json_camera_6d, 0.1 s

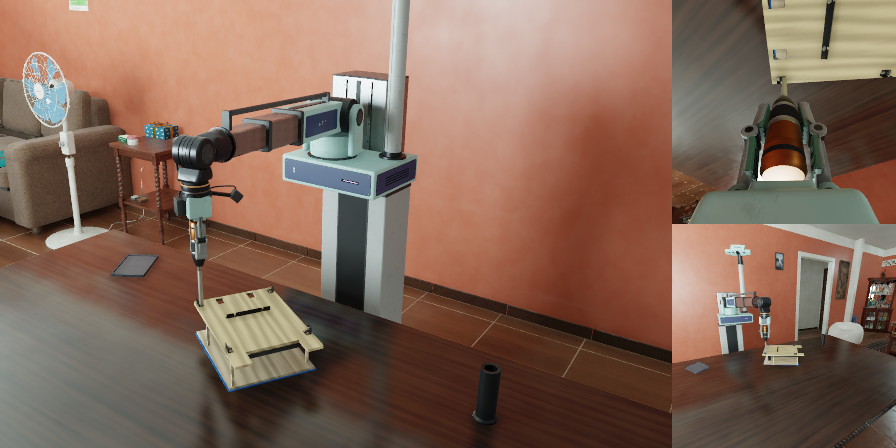R -315 57 1457, -3 94 34, 43 32 -84, 34. Base. Camera 792, 3 -94 -35
{"arm": {"position": [-0.315, 0.057, 1.457], "rotation": [0.902, -0.126, 0.413, 0.431, 0.322, -0.843], "gripper": 0.034}, "base": [0.000, 0.000, 0.000]}

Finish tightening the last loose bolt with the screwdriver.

{"arm": {"position": [-0.315, 0.060, 1.458], "rotation": [0.902, -0.126, 0.413, 0.431, 0.321, -0.843], "gripper": 0.000}, "base": [0.000, 0.000, 0.000]}
